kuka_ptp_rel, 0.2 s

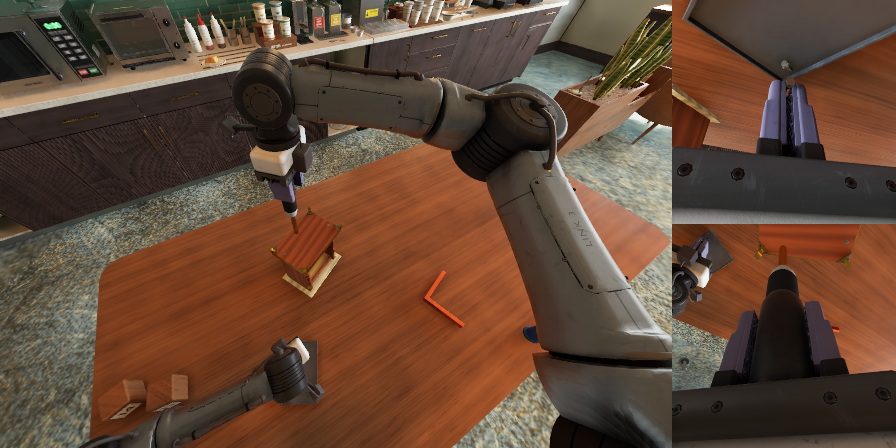R joints 106 26 -89 90 104 -97 18, 543 -94 455, 1 1 -100, 73 -69 0, 34. L joints 45 26 -92 118 22 -91 103, 359 47 52, 38 1 -92, -18 98 -6, 2. Torso joints 382. Base. Head -27 54. Camera 225 -33 762, 52 -27 -81, -45 -89 0

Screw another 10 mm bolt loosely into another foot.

R: GRIP(0.0)
L: PTP_REL {A1 -1.82, A2 1.44, A3 5.83, A4 1.39, A5 -0.57, A6 3.93, A7 8.37}
L: GRIP(5.4)
